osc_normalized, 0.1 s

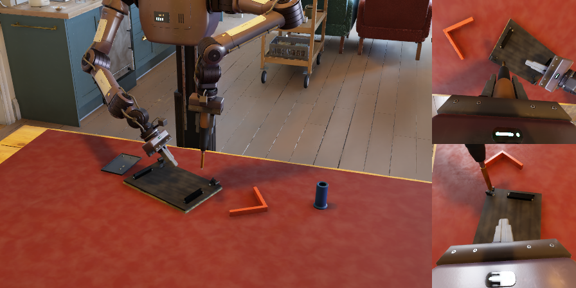R 438 113 93, 8 65 -75, 99 -13 0, 0. L 423 228 240, 1 -8 -100, 9 -99 8, 34. Base. Camera 1922 746 1007, -85 -27 -46, -30 95 -1

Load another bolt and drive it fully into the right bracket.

[-0.003, 0.072, -0.046, -0.007, -0.001, -0.027, 1.00, -0.005, 0.038, -0.050, 0.026, -0.003, -0.038, 1.00, 0.000, 0.000, 0.000]
